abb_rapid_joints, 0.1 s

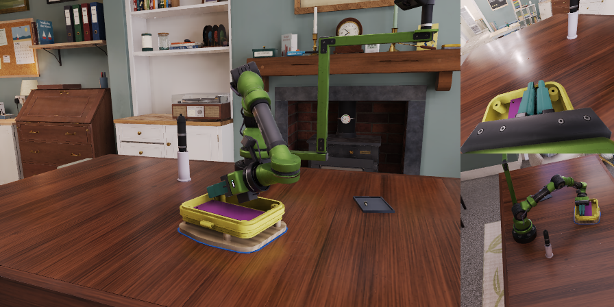R joints -11 61 23 75 -113 140 -74, 419 24 70, -25 -88 -39, -95 31 -9, 8. Camera 1210 401 343, -90 -38 -20, -38 92 -2
MoveAbsJ [-10.5,61.5,23.3,75.4,-113.2,139.7,-73.7], vmax, fine, tool0;
g_MoveTo 7.9;

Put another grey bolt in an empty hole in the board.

MoveAbsJ [-11.5,63.0,21.7,72.6,-113.9,142.1,-81.6], vmax, fine, tool0;
g_MoveTo 5.6;
